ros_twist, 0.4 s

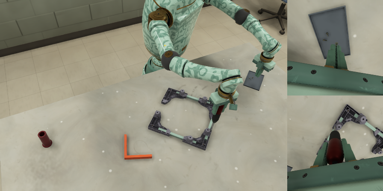R 611 -454 199, -2 0 -100, -51 -86 1, 32. L 644 58 65, -1 0 -100, 96 -27 -1, 2. Base. Camera 774 -1204 1086, -41 51 -75, 78 63 0

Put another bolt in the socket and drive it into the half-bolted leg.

right_twist: {linear: {x: -0.001, y: -0.001, z: -0.021}, angular: {x: 0.00, y: 0.00, z: 0.00}}
right_gripper: {position: 0.000}
left_twist: {linear: {x: 0.000, y: 0.000, z: 0.000}, angular: {x: 0.00, y: 0.00, z: 0.00}}
left_gripper: {position: 0.000}
cmd_vel: {linear: {x: 0.000, y: 0.000}, angular: {z: 0.000}}
